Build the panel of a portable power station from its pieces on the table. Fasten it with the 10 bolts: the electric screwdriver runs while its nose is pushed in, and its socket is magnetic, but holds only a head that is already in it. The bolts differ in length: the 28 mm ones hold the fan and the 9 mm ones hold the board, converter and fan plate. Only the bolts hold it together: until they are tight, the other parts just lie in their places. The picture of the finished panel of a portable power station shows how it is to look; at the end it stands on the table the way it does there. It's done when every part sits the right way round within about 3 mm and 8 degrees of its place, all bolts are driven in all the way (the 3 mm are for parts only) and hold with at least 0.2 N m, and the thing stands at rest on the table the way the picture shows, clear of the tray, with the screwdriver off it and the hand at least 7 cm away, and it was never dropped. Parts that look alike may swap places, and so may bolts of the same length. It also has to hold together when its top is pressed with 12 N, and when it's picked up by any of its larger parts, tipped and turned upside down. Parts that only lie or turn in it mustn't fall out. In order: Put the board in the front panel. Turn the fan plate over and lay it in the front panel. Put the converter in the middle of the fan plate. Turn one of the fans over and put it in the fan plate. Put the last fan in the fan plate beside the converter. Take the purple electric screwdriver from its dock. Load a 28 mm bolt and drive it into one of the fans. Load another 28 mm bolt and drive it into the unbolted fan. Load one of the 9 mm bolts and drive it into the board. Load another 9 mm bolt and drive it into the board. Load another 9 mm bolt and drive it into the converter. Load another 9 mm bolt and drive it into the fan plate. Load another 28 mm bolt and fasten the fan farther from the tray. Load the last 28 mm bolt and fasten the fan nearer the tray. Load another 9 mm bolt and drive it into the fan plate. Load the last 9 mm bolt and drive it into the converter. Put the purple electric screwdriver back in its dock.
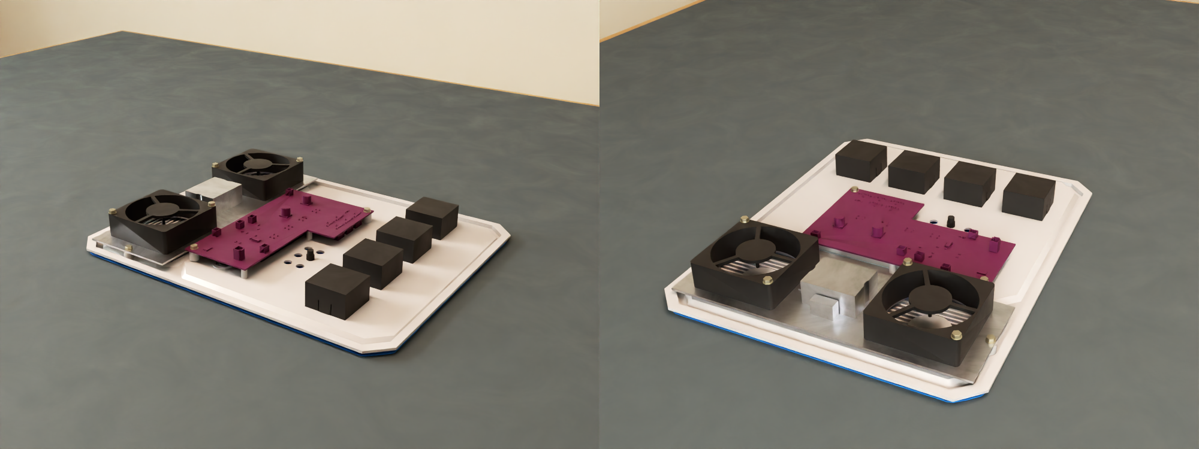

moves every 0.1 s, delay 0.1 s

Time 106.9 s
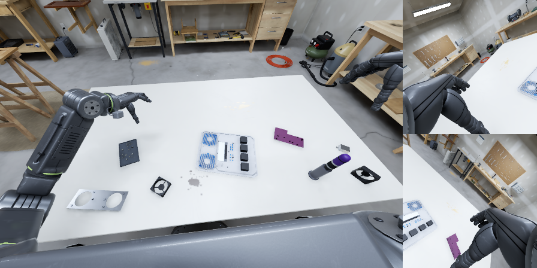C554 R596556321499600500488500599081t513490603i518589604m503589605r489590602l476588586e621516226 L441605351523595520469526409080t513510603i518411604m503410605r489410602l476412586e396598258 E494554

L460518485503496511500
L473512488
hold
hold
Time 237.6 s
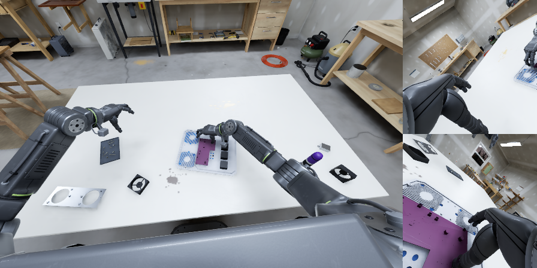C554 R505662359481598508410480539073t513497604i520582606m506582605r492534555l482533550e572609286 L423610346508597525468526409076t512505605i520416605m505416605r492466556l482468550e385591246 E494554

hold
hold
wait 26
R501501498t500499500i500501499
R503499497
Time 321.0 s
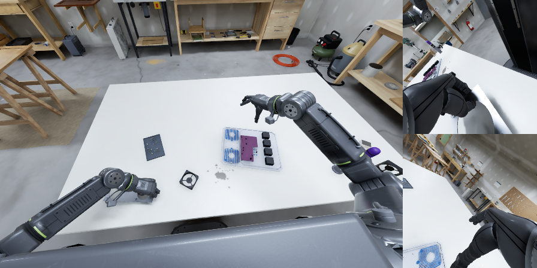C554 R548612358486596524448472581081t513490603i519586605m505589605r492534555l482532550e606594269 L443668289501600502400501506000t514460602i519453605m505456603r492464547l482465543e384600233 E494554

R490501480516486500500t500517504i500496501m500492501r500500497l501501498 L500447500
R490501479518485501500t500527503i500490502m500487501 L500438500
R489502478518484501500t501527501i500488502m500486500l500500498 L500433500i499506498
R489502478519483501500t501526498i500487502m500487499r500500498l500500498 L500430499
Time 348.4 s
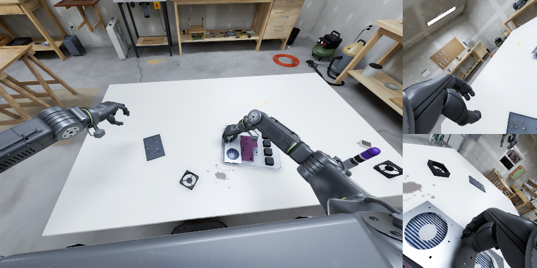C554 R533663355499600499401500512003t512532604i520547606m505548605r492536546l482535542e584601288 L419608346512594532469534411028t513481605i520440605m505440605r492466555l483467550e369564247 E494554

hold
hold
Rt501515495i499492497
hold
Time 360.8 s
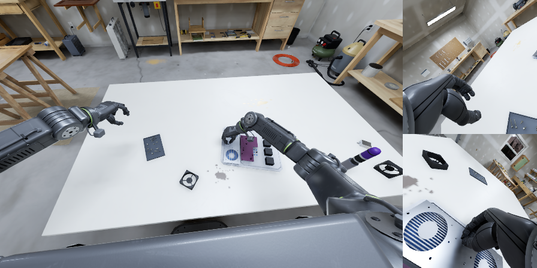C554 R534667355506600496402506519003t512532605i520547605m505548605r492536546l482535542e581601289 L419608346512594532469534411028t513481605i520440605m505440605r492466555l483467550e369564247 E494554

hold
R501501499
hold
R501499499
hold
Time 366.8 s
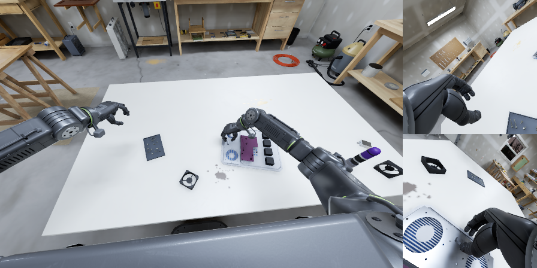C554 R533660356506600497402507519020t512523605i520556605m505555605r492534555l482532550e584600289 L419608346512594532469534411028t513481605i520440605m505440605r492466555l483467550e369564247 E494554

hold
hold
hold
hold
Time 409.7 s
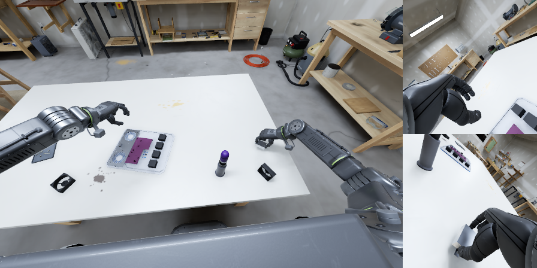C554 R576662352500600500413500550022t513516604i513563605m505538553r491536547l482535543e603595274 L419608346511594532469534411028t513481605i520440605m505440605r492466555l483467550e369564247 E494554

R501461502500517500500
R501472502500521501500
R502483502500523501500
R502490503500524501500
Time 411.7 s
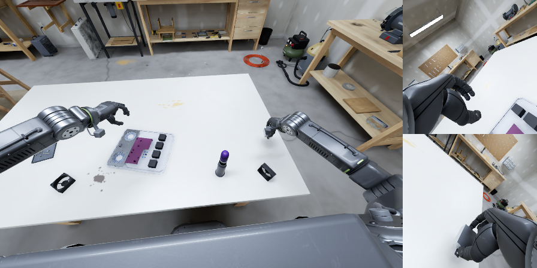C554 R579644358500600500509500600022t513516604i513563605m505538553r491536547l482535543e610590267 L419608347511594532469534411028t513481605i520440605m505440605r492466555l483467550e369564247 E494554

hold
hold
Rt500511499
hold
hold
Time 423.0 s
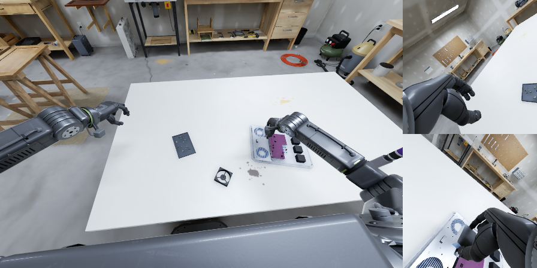C554 R583639360499600500513501599022t513516604i513563605m505538553r491536547l482535543e613584268 L423600349512594532469534411028t513481605i520440605m505440605r492466555l483467550e373557249 E494554

R499536503
R500534501
R500528500
R500521499
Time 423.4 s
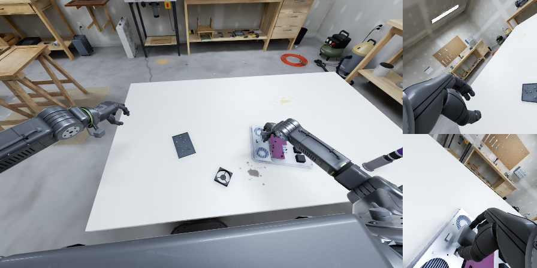C554 R583649361499600499513501599022t513516604i513563605m505538553r491536547l482535543e609589269 L423600349512594532469534411028t513481605i520440605m505440605r492466555l483467550e373557249 E494554

R500514499
R501508499
hold
hold
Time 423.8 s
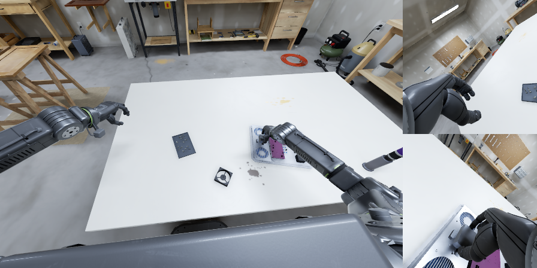C554 R583654361500600500513501599022t513516604i513563605m505538553r491536547l482535543e607591269 L423600349512594532469534411028t513481605i520440605m505440605r492466555l483467550e373557249 E494554

hold
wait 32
R500500499501500499500
R500501499501501497500
R501503499501501496500
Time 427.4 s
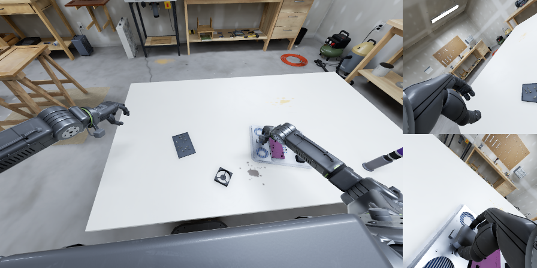C554 R584655361500600500513500599022t513516604i513563605m505538553r491536547l482535543e607591269 L423600349512594532469534411028t513481605i520440605m505440605r492466555l483467550e373557249 E494554

R501505499
R501506499
R500507499501500499500
R500505499
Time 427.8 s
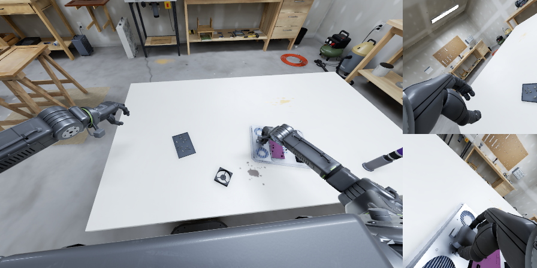C554 R584656361503600500514499599022t513516604i513563605m505538553r491536547l482535543e606593269 L423600349512594532469534411028t513481605i520440605m505440605r492466555l483467550e373557249 E494554

hold
hold
hold
Rt500510499
hold
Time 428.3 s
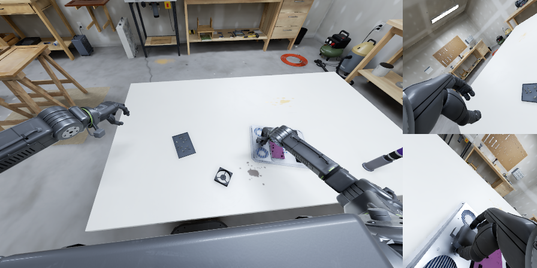C554 R584657361504600501514498599022t513516604i513563605m505538553r491536547l482535543e606593269 L423600349512594532469534411028t513481605i520440605m505440605r492466555l483467550e373557249 E494554

hold
Rt501511498
hold
hold
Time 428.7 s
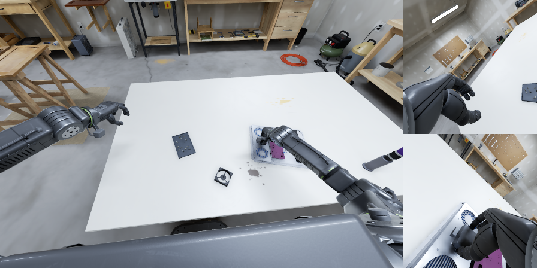C554 R584657361504600501514498599022t513515604i513563605m505538553r491536547l482535543e606593269 L423600349512594532469534411028t513481605i520440605m505440605r492466555l483467550e373557249 E494554

Rt501510498
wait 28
R499500500
R499502500
hold
R500503500
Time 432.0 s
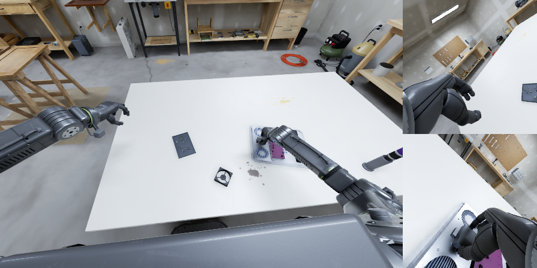C554 R584658361504600501514498599022t513515604i513563605m505538553r491536547l482535543e605594269 L423600349512594532469534411028t513481605i520440605m505440605r492466555l483467550e373557249 E494554

R500502499
R500502499
R500502499
R500502499
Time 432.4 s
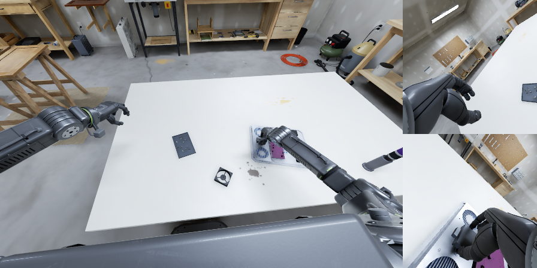C554 R584659361504600501514498599022t513515604i513563605m505538553r491536547l482535543e605594269 L423600349512594532469534411028t513481605i520440605m505440605r492466555l483467550e373557249 E494554

hold
Rt500511498
hold
hold
Ri501490498
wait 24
Rt501510498
hold
hold
hold
hold
hold
hold
hold
Rt501510499
hold
Rt501509499i501492499
R500500499t500504499i500497499
Rt500500499i500499500
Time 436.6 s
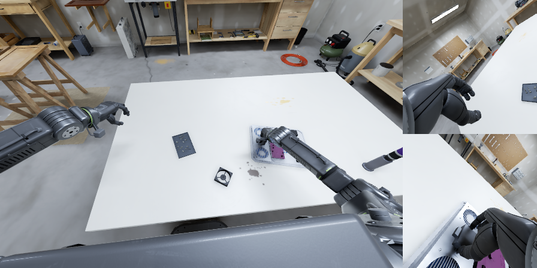C554 R584659361504600501514498599021t513517604i513562605m505538553r491536547l482535543e605594270 L423600349512594532469534411028t513481605i520440605m505440605r492466555l483467550e373557249 E494554

Rt500499500i500501500
Rt500499500i500501500
Rt500498500i500502500
Rt500496500i500504500
Rt500494500i500505500m500499504r500499504l500500502
Rm500498506r500499503l500499502
Rm500499507r501498506l500498506
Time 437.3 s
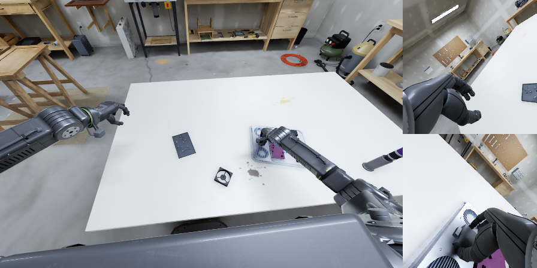C554 R583659361504600501514498599027t512512604i513567605m505537553r491536547l482535543e605594269 L423600349512594532469534411028t513481605i520440605m505440605r492466555l483467550e373557249 E494554

Rt500499500m500500505r501499505
Rt500495500i500505500m500501504
Rr500500503l500500502
hold
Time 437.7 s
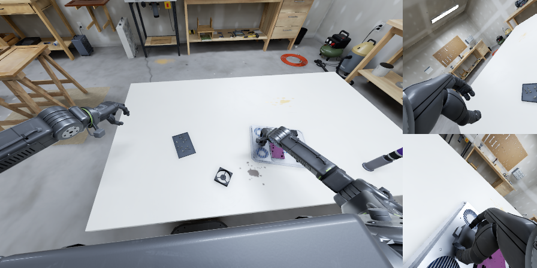C554 R583659361504600501514498599032t512509604i513570605m505536561r492534554l482533549e605594269 L423600349512594532469534411028t513481605i520440605m505440605r492466555l483467550e373557249 E494554

Ri500502500
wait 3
R500499499
R500493499
R499486499
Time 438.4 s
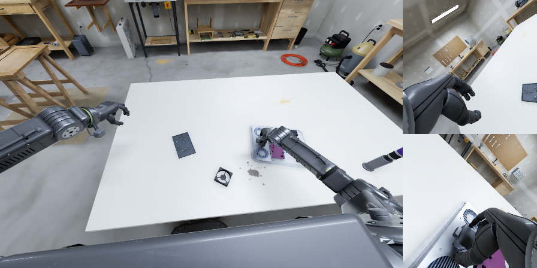C554 R583659361504600501514498599038t512505604i513574605m505537562r492534555l482533550e605594269 L423600349512594532469534411028t513481605i520440605m505440605r492466555l483467550e373557249 E494554

R500478499
R500473499
R500473499
R499476499
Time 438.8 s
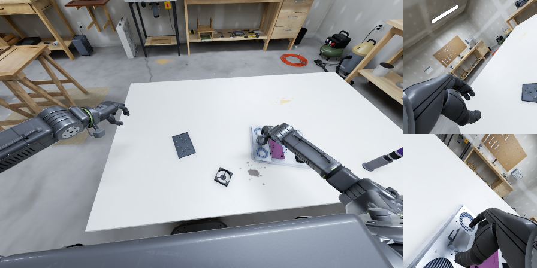C554 R583653361504600501514498599038t512505604i513574605m505537562r492534555l482533550e607592269 L423600349512594532469534411028t513481605i520440605m505440605r492466555l483467550e373557249 E494554

R500484499
hold
R500496499
hold
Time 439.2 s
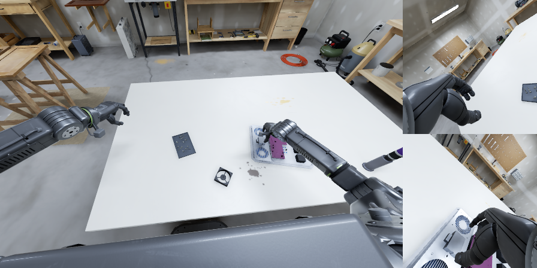C554 R583648361504600501514498599038t512505604i513574605m505537562r492534555l482533550e608590269 L423600349512594532469534411028t513481605i520440605m505440605r492466555l483467550e373557249 E494554

hold
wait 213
Le501505500
Le502512499
Le503520497
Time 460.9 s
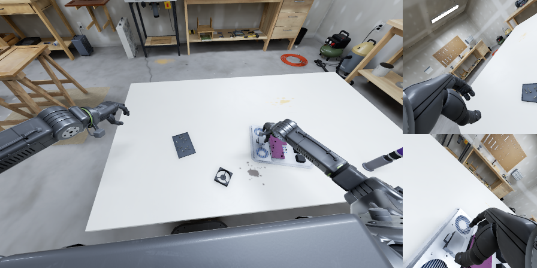C554 R583648361504600501514498599038t512505604i513574605m505537562r492534555l482533550e609590269 L423600349512594532469534411028t513481605i520440605m505440605r492466555l483467550e373557249 E494554

Le505526497
Le507531496
L500499499e509535496
Le512539496
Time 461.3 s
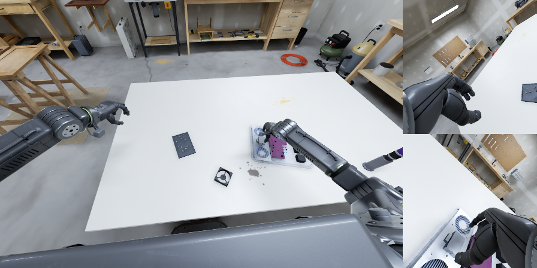C554 R583648361504600501514498599038t512505604i513574605m505537562r492534555l482533550e609590269 L423600349512594532469534411028t513481605i520440605m505440605r492466555l483467550e374563248 E494554

Le516544496
Le521549497
Le528554499
Le532554501
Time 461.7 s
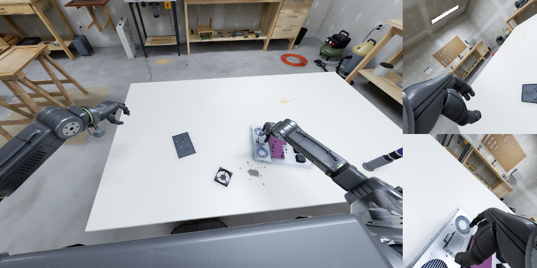C554 R583648361504600501513498599038t512505604i513574605m505537562r492534555l482533550e609590269 L423600349512594532469534412028t513481605i520440605m505440605r492466555l483467550e378576247 E494554

Le527541501
hold
hold
hold
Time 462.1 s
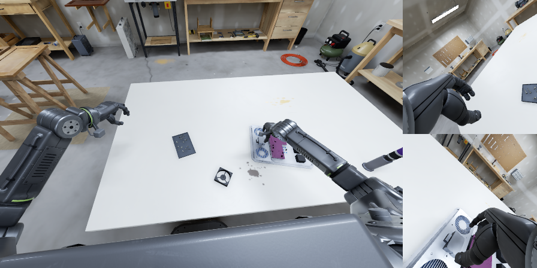C554 R583648361504600501514498599038t512505604i513574605m505537562r492534555l482533550e608590269 L423600349512594532469534411028t513481605i520440605m505440605r492466555l483467550e386589247 E494554

hold
hold
R500499499
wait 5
B500498500
B499492500
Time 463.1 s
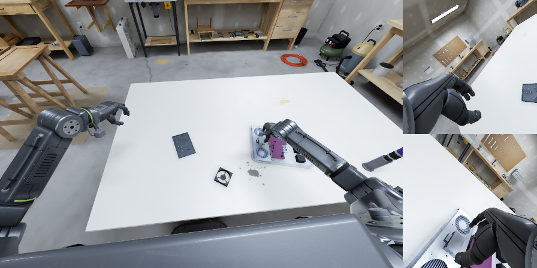C554 R583648361504600501514498599038t512505604i513574605m505537562r492534555l482533550e608590269 L423600349512594532469534411028t513481605i520440605m505440605r492466555l483467550e387590247 E494554

B497481500
B495469500
L505498498 B494458500
B493449500
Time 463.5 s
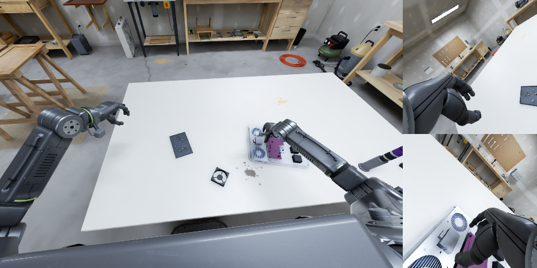C554 R587651354504600501513498599038t512505604i513574605m505537562r492534555l482533550e614593262 L426604341512594532470534411028t513481605i520440605m505440605r492466555l483467550e392593239 E494554

B491441500
B490436500
B490434500
B490433500
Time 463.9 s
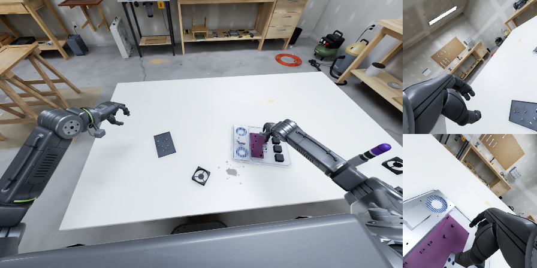C554 R587652359504600501513498599038t512505604i513574605m505537562r492534555l482533550e612594267 L427604347512594532469534411028t513481605i520440605m505440605r492466555l483467550e391594245 E494554

B491434500
B491438499
B492445499
B493452500
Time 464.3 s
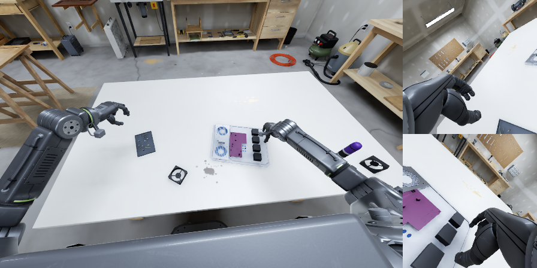C553 R586651359503600501512498599038t512505604i513574605m505537562r492534555l482533550e613593268 L426603344511594533470534411028t513481605i520440605m505440605r492466555l483467550e392593242 E494554

B495461500
B496472500
B497485500
hold
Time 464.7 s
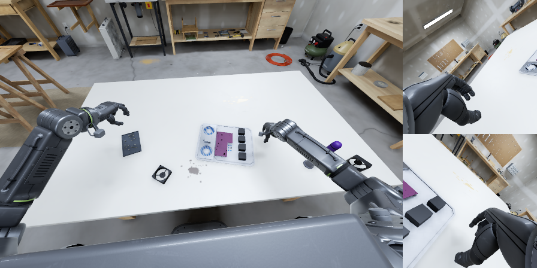C554 R584655358503600501514498599038t512505604i513574605m505537562r492534555l482533550e608596266 L424606346511594532468534411028t513481605i520440605m505440605r492466555l483467550e387596244 E494554

hold
hold
hold
hold
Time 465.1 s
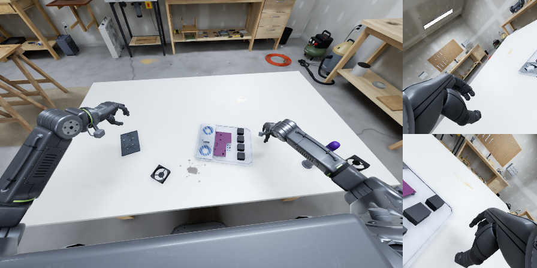C554 R583653359504600501514498599038t512505604i513574605m505537562r492534555l482533550e609596268 L423606347512594532469534411028t513481605i520440605m505440605r492466555l483467550e388596245 E494554

hold
hold
hold
hold
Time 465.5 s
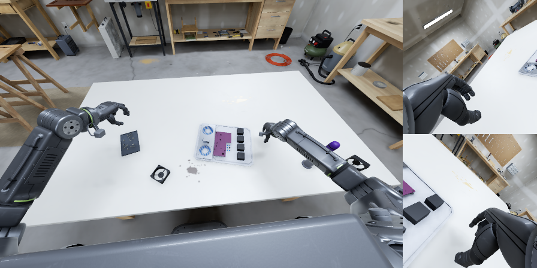C554 R584654359503600501514498599038t512505604i513574605m505537562r492534555l482533550e609595267 L424606347511594532469534411028t513481605i520440605m505440605r492466555l483467550e387596245 E494554

hold
hold
hold
hold
hold
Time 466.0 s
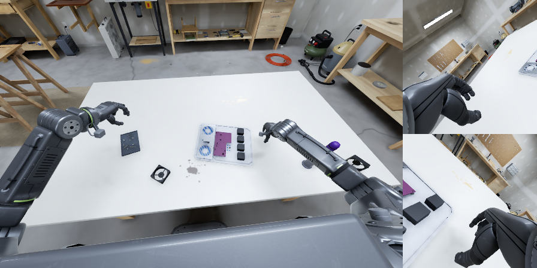C554 R584654359504600501514498599038t512505604i513574605m505537562r492534555l482533550e609595267 L424606347512594532469534411028t513481605i520440605m505440605r492466555l483467550e387596245 E494554

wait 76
R500494499 L503503496499500500500t500503500i500497500m500497500
R499482499500499500500 L509510489497501501500
R495468499501497500500 L516520480495503502500t500504500i500496500m500496500
R488456499503493501500 L523529471493504504500t500506500i500494500m500495500
R480451499504488502500 L528536464491505504500t500504500i500496500m500497500
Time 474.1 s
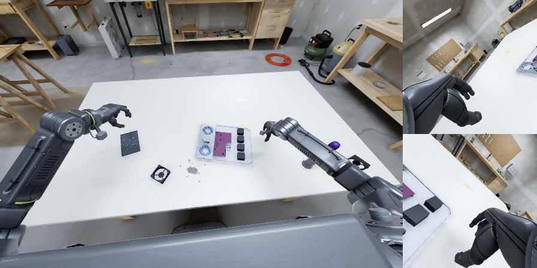C554 R584650359504600502513498599038t512505604i513574605m505537562r492534555l482533550e610594267 L426608345511595530468532411034t513484605i520438605m505437605r492466555l483467550e388596244 E494554

R473451500506483503500 L532540461490505505500t500508500i500492500m500492500
R469454500507479503500 L534542459489505505500t500503500i500497500m500497500
R466458500508478503500 L534543459488505505500t500507500i500493500m500493500
R465460500508477503500 L535543458488506504500t500503500i500498500m500498500
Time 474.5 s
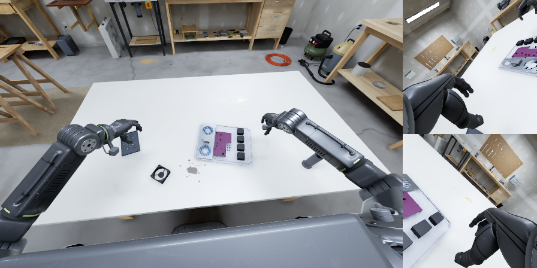C554 R576635360501600507498493600038t512505604i513574605m505537562r492534555l482533550e614589268 L435620334507598520462522410047t512491605i520430605m505430605r492466555l483467550e389599239 E494554

R464462499508477503500 L534542458488506504500t500508500i500493500m500493500
R464462499508477503500 L533543459489506504500t500504500i500497500m500497500
R465463498508477504500 L529546463490505504500t500508500i500492500m500492500
R467465499507479504500 L524548471492504503500t500510500i499492500m500490500
